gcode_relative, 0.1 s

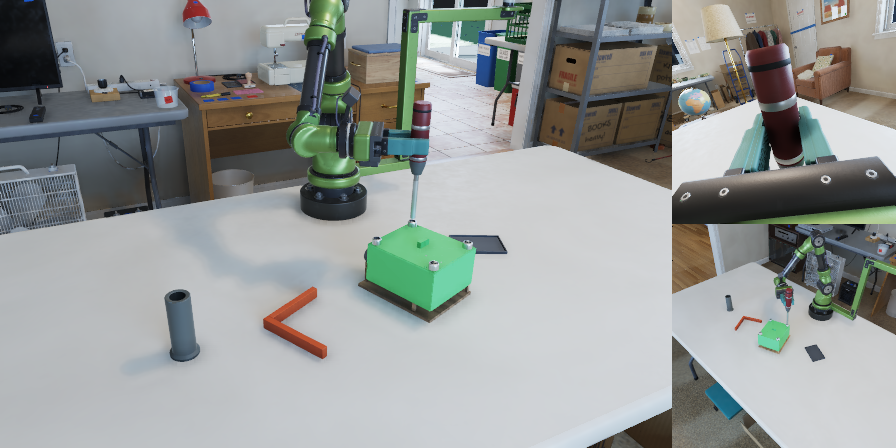R 352 13 271, 54 84 1, 84 -54 0, 34. Camera 1163 -548 581, -81 39 -44, 43 90 1

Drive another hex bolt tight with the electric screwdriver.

G91 G1 X9.1 Y3.6 Z2.6 A0.0 B0.0 C0.0 S0.0
